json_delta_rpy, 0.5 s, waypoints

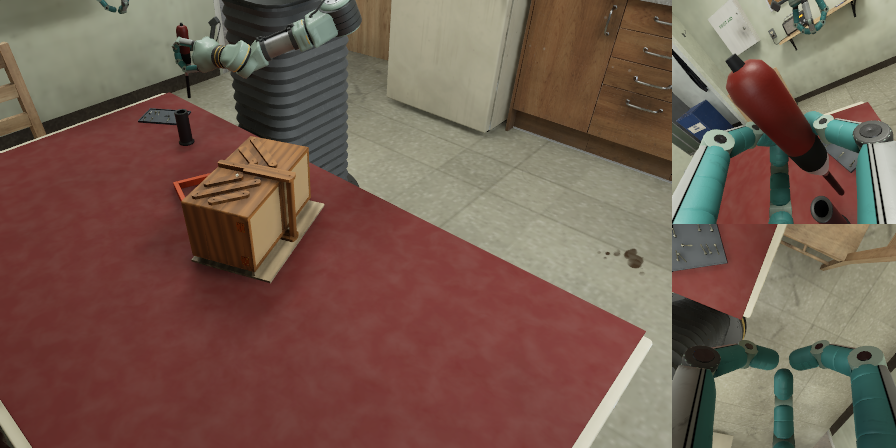R 453 -331 289, 9 -6 -99, -9 -99 5, 12, tips 0 -14 132, 12 7 132, -12 7 133. L 519 103 281, 18 -98 -9, -98 -18 0, 17, tips 0 28 145, 5 -9 140, -6 -9 140. Base. Camera 1345 1459 835, -58 -54 -61, -67 74 -1

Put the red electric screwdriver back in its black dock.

{"right": {"position": {"x": 0.1, "y": -0.2, "z": -0.1}, "grip": 0.08, "thumb": {"thumb_x": 0.0, "thumb_y": 0.0, "thumb_z": -0.1}, "index": {"index_x": 0.1, "index_y": 0.1, "index_z": -0.1}, "middle": {"middle_x": 0.1, "middle_y": 0.8, "middle_z": -0.1}}, "left": {"position": {"x": 44.7, "y": -8.0, "z": -17.6}, "rotation": {"roll": 6.0, "pitch": 1.0, "yaw": -0.1}, "grip": 0.02, "thumb": {"thumb_x": 0.0, "thumb_y": -27.7, "thumb_z": -14.2}, "index": {"index_x": -8.8, "index_y": 15.0, "index_z": -9.3}, "middle": {"middle_x": 10.1, "middle_y": 15.9, "middle_z": -9.6}}, "base": {"forward": 0.0, "left": -0.1, "turn_left": 0.0}}
